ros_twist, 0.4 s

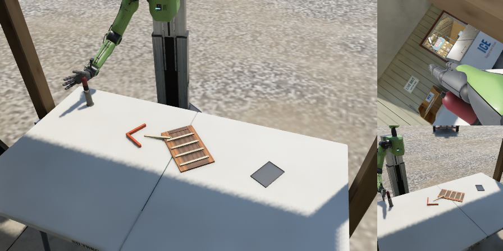R 597 -387 198, 77 62 14, 61 -78 11, 48, tips 69 88 87, 34 146 94, 6 157 98, -23 148 93. Base. Camera 2078 435 1197, -75 -11 -65, -13 99 -1

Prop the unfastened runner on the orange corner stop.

twist: {linear: {x: -0.041, y: -0.094, z: 0.002}, angular: {x: 0.00, y: 0.00, z: 0.03}}
gripper: {position: 0.048}
thumb: {thumb_x: 0.000, thumb_y: 0.000, thumb_z: 0.000}
index: {index_x: 0.000, index_y: 0.000, index_z: 0.000}
middle: {middle_x: 0.000, middle_y: 0.000, middle_z: 0.000}
ring: {ring_x: 0.000, ring_y: 0.000, ring_z: 0.000}
cmd_vel: {linear: {x: 0.000, y: 0.000}, angular: {z: 0.000}}
